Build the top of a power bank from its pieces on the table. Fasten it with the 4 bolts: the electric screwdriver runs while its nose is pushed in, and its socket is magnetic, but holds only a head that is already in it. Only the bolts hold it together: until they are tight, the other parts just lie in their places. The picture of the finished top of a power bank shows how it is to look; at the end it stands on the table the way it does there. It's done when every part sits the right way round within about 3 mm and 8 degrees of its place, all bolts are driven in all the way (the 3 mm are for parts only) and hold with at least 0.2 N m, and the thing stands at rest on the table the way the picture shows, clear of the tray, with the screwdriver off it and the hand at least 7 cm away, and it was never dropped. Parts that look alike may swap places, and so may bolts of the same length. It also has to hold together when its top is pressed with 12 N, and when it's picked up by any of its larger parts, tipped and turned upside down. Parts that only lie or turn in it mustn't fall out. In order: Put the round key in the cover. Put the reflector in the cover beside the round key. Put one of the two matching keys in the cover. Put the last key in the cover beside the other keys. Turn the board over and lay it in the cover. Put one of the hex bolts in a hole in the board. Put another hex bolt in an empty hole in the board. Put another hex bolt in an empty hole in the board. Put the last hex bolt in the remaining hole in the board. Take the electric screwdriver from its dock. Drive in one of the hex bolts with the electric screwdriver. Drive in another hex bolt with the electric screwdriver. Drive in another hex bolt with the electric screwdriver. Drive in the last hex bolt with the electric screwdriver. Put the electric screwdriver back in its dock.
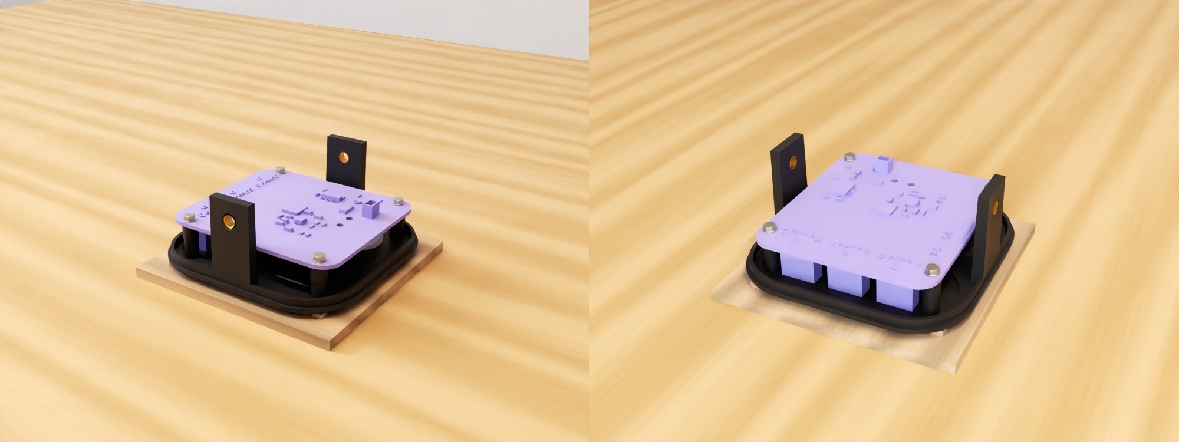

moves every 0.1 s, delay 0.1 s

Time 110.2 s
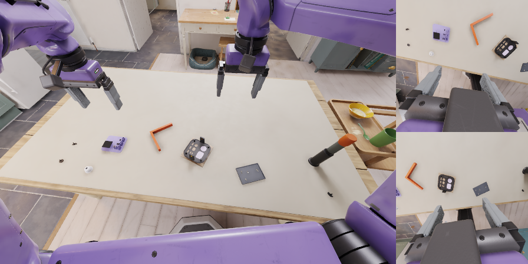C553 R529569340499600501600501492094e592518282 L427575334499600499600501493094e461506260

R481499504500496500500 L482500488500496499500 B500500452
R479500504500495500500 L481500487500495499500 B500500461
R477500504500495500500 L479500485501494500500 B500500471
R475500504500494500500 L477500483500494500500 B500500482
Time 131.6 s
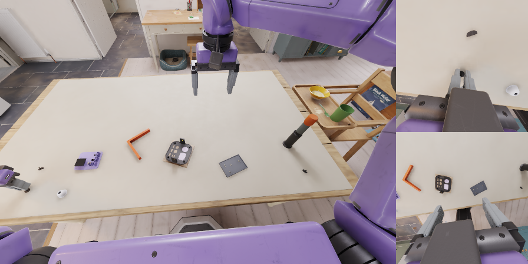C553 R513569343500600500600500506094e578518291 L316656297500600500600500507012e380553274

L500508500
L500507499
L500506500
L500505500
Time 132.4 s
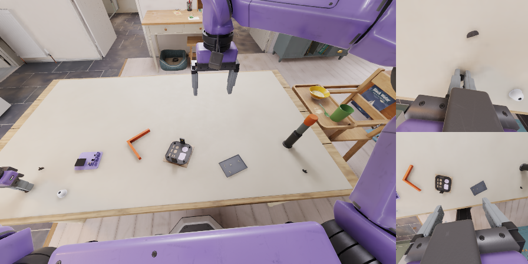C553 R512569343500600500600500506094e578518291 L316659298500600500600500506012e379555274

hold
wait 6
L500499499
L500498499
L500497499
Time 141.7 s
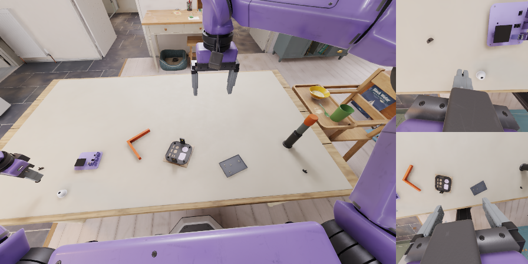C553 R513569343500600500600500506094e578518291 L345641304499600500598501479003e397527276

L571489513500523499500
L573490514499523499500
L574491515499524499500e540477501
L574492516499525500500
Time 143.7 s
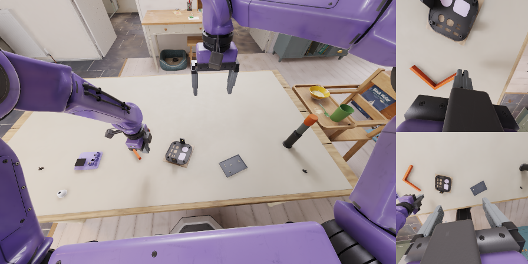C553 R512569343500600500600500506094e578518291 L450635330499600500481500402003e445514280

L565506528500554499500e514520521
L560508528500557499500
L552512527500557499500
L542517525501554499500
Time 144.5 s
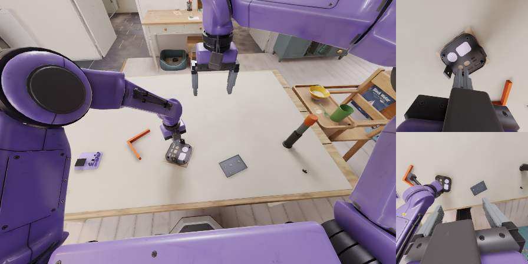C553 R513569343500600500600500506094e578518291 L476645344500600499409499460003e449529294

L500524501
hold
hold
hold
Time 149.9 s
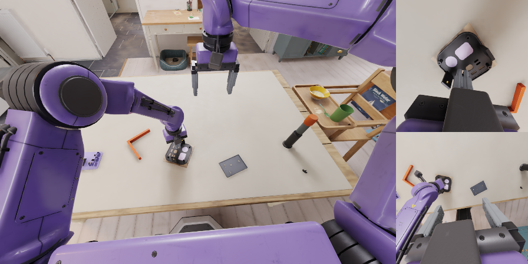C553 R513569343500600500600500506094e578518291 L476651344500600500407500462003e450533296

L497506501500500499500
L497508501
L498510500
L499510500
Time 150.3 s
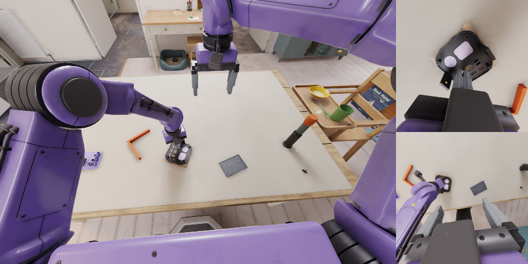C553 R513569343500600500600500506094e578518291 L475653345500600500407500462003e449534297

L500509499
L500507500
L500505500
L500504500
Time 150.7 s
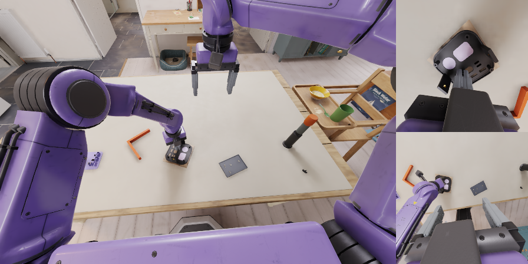C553 R513569343500600500600500506094e578518291 L475656345500600500407500462003e449536298

L500503499
hold
L500502500
hold
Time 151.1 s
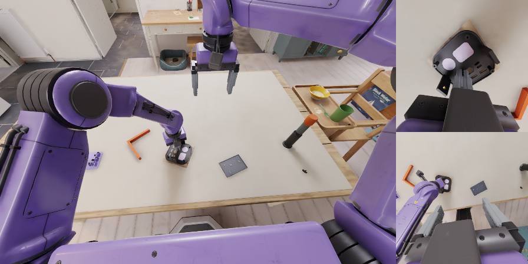C553 R513569343500600500600500506094e578518291 L475657344500600500407501462003e449536298

L500502500
hold
L500501500
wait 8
Le480507505
hold
hold
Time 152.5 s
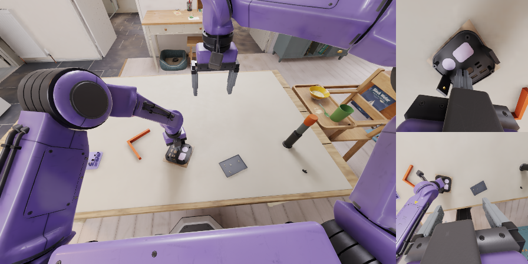C553 R512569343500600500600500506094e578518291 L475656345500600500407500462003e446537299

hold
hold
hold
hold
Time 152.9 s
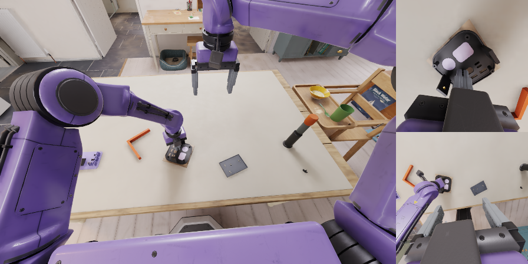C553 R513568343500600500600500506094e578518291 L475656345500600500407500462003e445537299

hold
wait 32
L500501500499500500514
L500501500499500500506
L500501500
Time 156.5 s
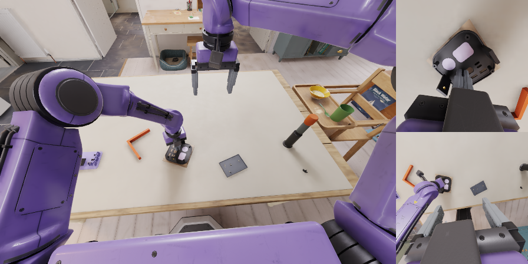C553 R513568343500600500600500506094e578518291 L475656345500600500407500462016e445537299

hold
hold
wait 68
L500494500
L500486500
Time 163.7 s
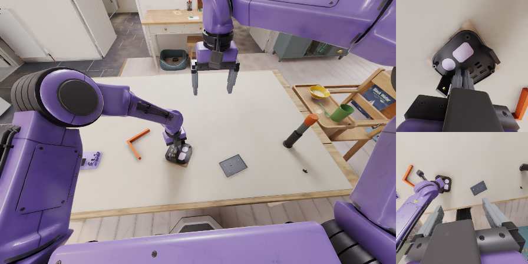C553 R513568343500600500600500506094e578518291 L475656344500600499407500462007e444538300

L499475499501499500500
L498465496500496500508
L491457489500487500500
L481452480500475500515
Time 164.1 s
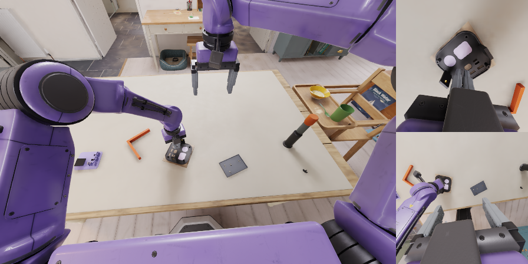C553 R513568343500600500600500506094e578518290 L475648344500600500409500459007e443531296

L468457471500465500500
L457466466500458500520
L448478463499456500500
L443487462499457500505
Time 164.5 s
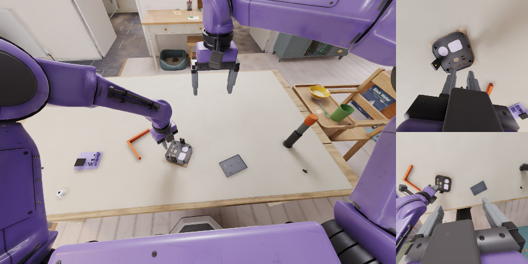C553 R512568343500600500600500506094e578518291 L464636335501600501430501429027e439518286

L439494463499460500500e485475473
L436498466499464501504
L433500468499467501500
L431502470499469501503
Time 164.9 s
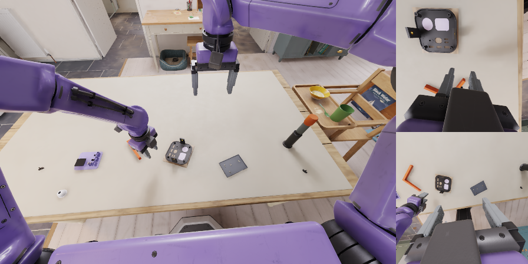C553 R512569343500600500600500506094e578518291 L446635325500600500462501407036e434512278

L430501471499471500500
L430501472499472500503
L430500473500474500500
L430500474500475501500
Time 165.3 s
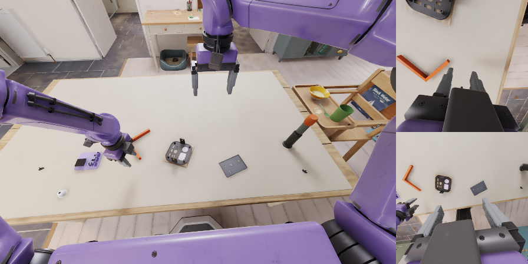C553 R513569343500600500600500506094e578518291 L425636317501600500491500400042e424510272

L431501474500476501500
L431503475499477501500
L430506474499478501500e473504488
L429508473499479501500
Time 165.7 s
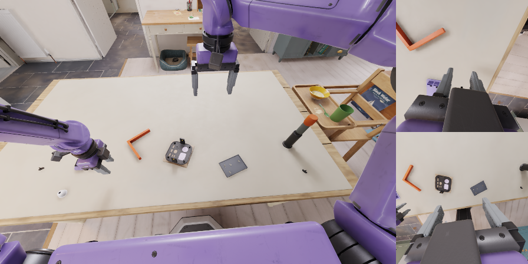C553 R513569343500600500600500506094e578518291 L408636310501600500512500401042e417509268

L429510473500480501500
L429511474500480501500
L430512474500481501500
L429512473499481501500
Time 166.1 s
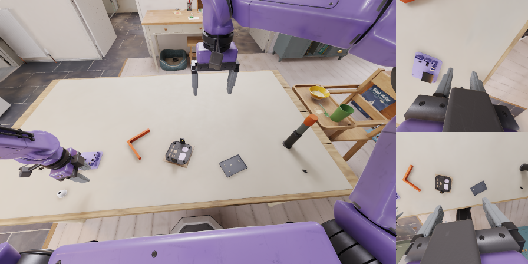C553 R513569343500600500600500506094e578518291 L387639303501600500533500406042e408512264

L432514474499483501500
L435516475499484501500
L445520479500487501500
L456524484500489501500
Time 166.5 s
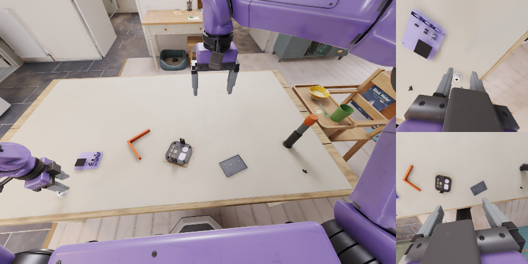C553 R513569343500600500600500506094e578518291 L365643295501600500551500414042e395518261

L471525490500493501500
L484525495
L493519498
hold
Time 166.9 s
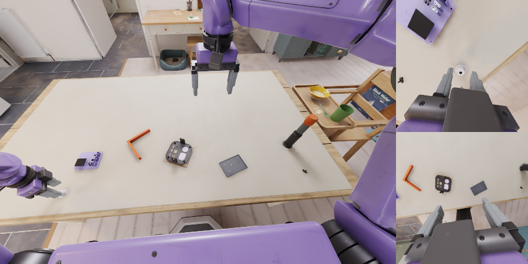C553 R513569343500600500600500506094e578518291 L358651292501600500556500417042e389524262

hold
hold
hold
hold
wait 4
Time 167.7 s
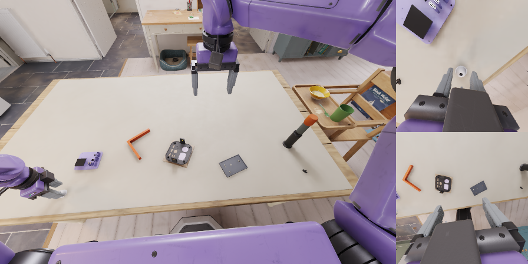C553 R513569343500600500600500506094e578518291 L358652292500600500556500417042e389525262

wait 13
L500504500
L499508499
L498513499
L498516499
L499516500
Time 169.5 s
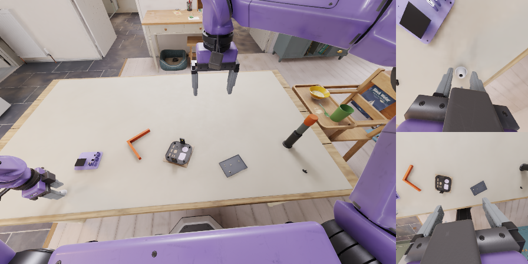C553 R513569343500600500600500506094e578518291 L358654292500600500556500417042e388527263

L499514500
L499509500
hold
hold
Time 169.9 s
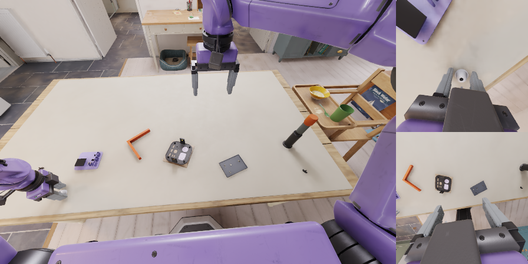C553 R513569343500600500600500506094e578518291 L357659292500600500556500417042e386530264

L500501500
L501501500500500500460
L501500500500500500460
L500500500500500500463
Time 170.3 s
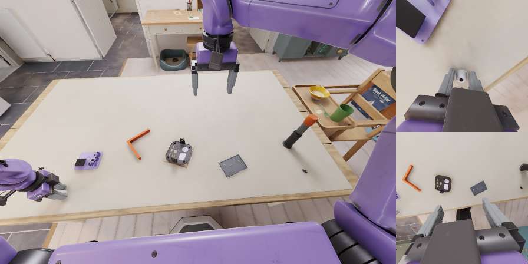C553 R513569343500600500600500506094e578518291 L357659292500600500556500417028e386530264

hold
hold
L500500500
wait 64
L500494500
L500487500
L504477501500501500500
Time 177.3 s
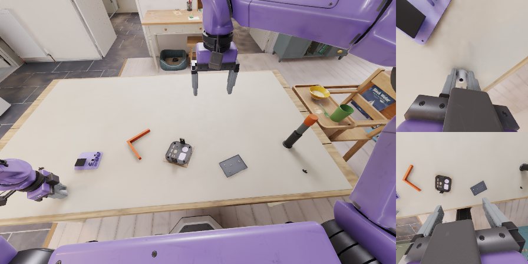C553 R513569343500600500600500506094e578518291 L357658292500600500556500417027e386529264

L511468502500503500500
L524463506500508500500
L538462511500514500500e532467497
L550466515499519500500
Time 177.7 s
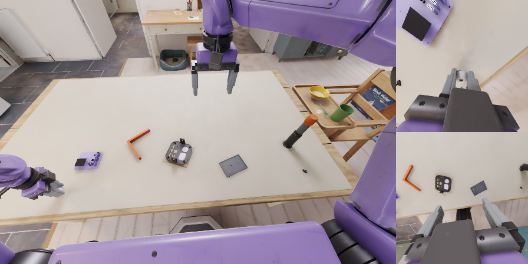C553 R513569343500600500600500506094e578518291 L360651293500600500554500416027e390524262

L557471518499522500500
L562476520499524500500
L564479521500526499500
L567483522500528499500
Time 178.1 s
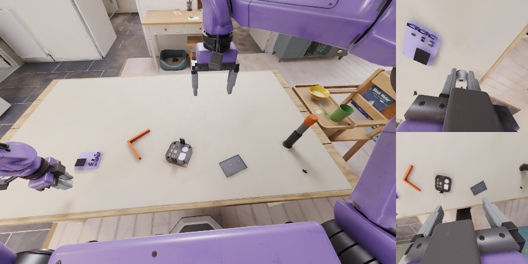C553 R513569343500600500600500506094e578518291 L377641298499600500533500405027e403513263

L569487524500528499500
L570490526500529499500
L570492527500530499500
L571494527500531499500
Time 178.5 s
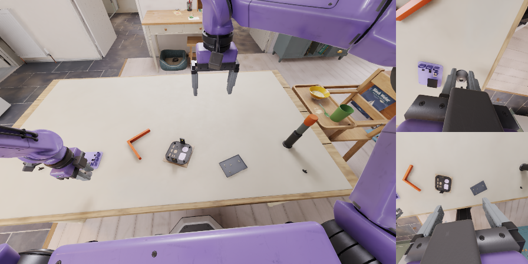C553 R513569343500600500600500506094e578518291 L395637305499600500508500400027e410510264

L572495527500532499500
L572497526500533499500
L572498526500535499500
L571499526500536499500
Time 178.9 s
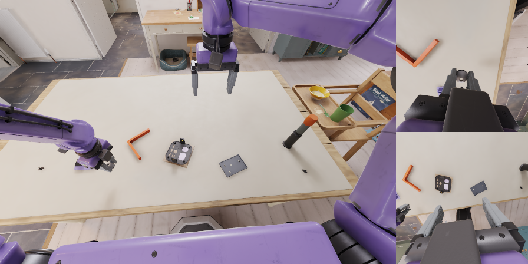C553 R513569343500600500600500506094e578518291 L415635312499600499476499403027e418509268

L570500527501537499500e523507521
L570501527501539499500
L571503527501541499500
L571502528500543499500
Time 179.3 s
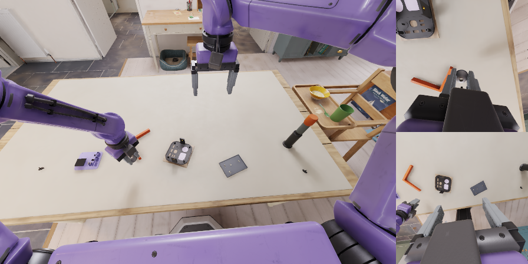C553 R513569343500600500600500506094e578518291 L436635320499600500442499418027e425511274

L570501529500545499500
L568500530500548499500
L568500530500552499500
L565502530500555499500
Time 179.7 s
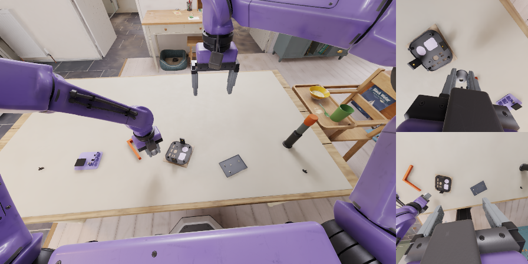C553 R513569343500600500600500506094e578518291 L459636329499600499409499458027e432518284

L562507530500557499500
L554512529501556499500
L546518527501554498500
L534525521501543498500
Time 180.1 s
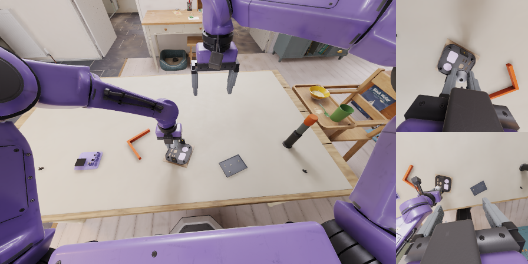C553 R512569343500600500600500506094e578518291 L477638338499600499401499514027e435528294

L522532514501530499500
L512535508501517499500
L505532504
L502524502
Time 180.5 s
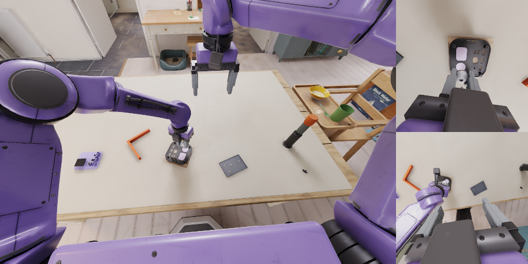C553 R513569343500600500600500506094e578518291 L484645342499600500410500544027e437536299

hold
L500506500500500500500
hold
hold
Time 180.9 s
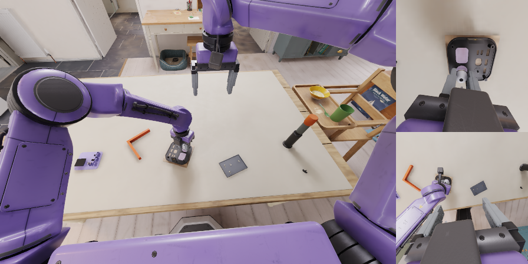C553 R513569343500600500600500506094e578518291 L485651342500600500411500546027e438540301

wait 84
L499502499
L499504499
L499507499
L499509499
L500510499
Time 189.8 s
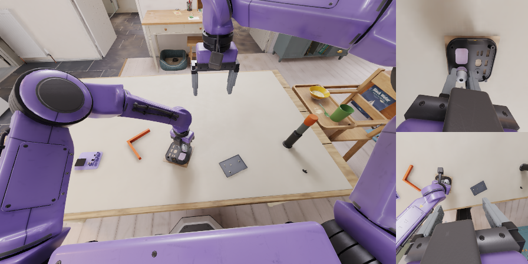C553 R513569343500600500600500506094e578518291 L484652342500600500411500546027e438540301

L500510499
L500509500
L500507500
L500505501
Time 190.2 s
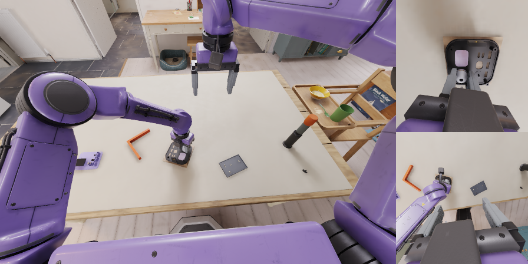C553 R513569343500600500600500506094e578518291 L484655342500600500411500546027e439542302

L500504500
hold
L500503500
hold
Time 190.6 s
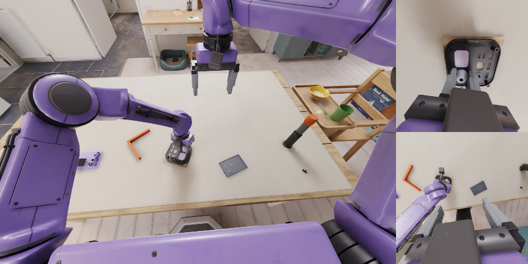C553 R513569343500600500600500506094e578518291 L484656342500600500411500546027e439543302

L500502500
L499501499
hold
L500502500
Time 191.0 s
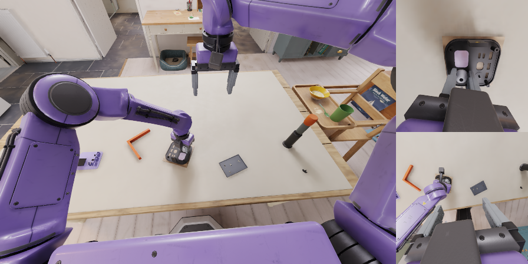C553 R513569343500600500600500506094e578518291 L484656342500600500411500546027e439543302

hold
hold
L500501500
hold
hold
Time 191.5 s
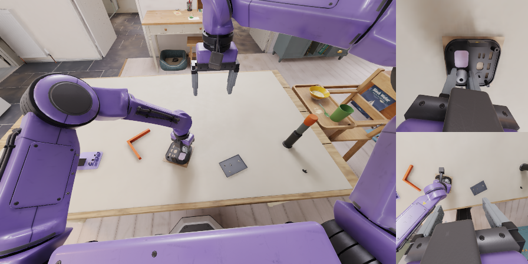C553 R513569343500600500600500506094e578518291 L484656342500600500411500546027e439543302

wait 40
L500501500500500500514
L500501500500500500508
hold
hold
